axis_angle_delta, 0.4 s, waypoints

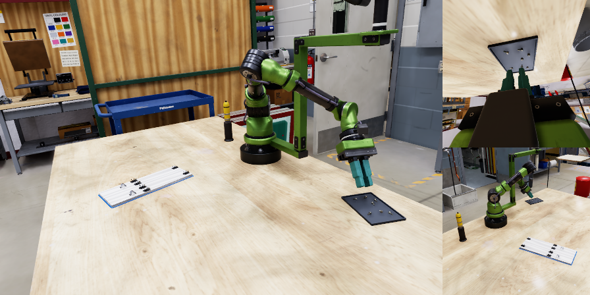R -47 472 62, 20 55 -81, -95 31 -3, 13. Camera 621 1013 473, -38 -86 -33, -90 43 -8

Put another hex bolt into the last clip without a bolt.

position: -2.0 -0.5 0.1; rotation: -0.17 0.71 -0.69 2.8
